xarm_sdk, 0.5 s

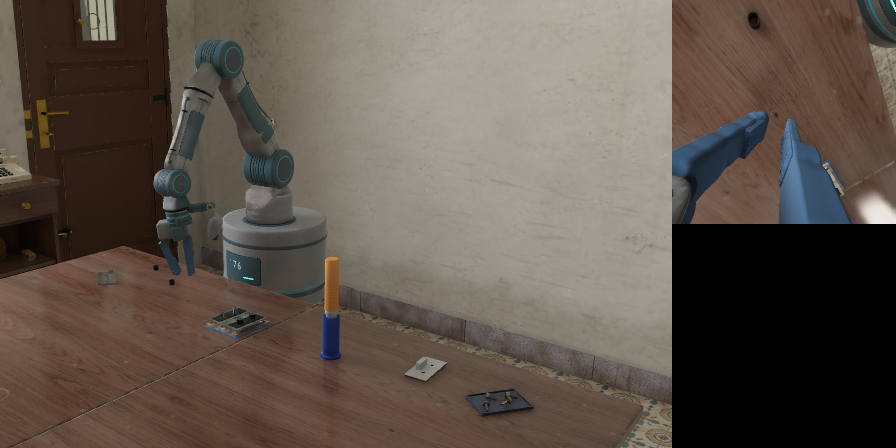R 442 61 845, -8 11 -99, -61 78 13, 21. Base. Camera 1737 1486 1505, -78 -56 -27, -59 81 1
arm.set_servo_cartesian([441.6, 61.4, 844.7, 172.4, 0.4, -142.1])
arm.set_gripper_position(197)
base.move(0.0, 0.0, 0.0)

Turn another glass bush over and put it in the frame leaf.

arm.set_servo_cartesian([428.4, -53.6, 831.7, 178.9, -0.3, -140.9])
